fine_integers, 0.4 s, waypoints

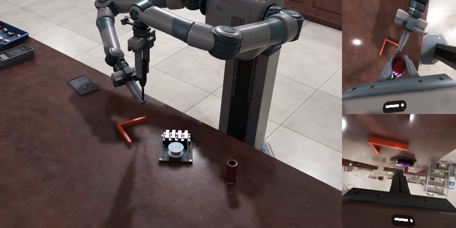R 546 -137 108, 30 89 -35, -95 32 0, 2. L 550 -125 256, 0 1 -100, -98 -18 0, 38. Base. Camera 1709 943 1217, -63 -50 -60, -63 77 2
54589,-13749,10775,-11833,16424,8162,157,55013,-12512,25648,-24074,20141,77,3752,0,0,0

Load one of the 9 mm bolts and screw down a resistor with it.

54631,-13726,10660,-11848,16425,8162,1757,55031,-12503,25777,-24042,20113,32,2754,0,-12,3
